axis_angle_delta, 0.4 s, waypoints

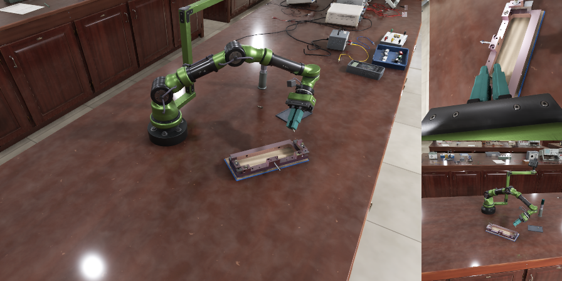R 482 162 885, 3 -77 -64, -96 16 -24, 11. Camera 727 -774 1572, -42 65 -63, 85 53 -2

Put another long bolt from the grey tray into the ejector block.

position: -1.6 -10.1 -1.1; rotation: -0.90 0.39 0.20 25.4; gripper: 0.0
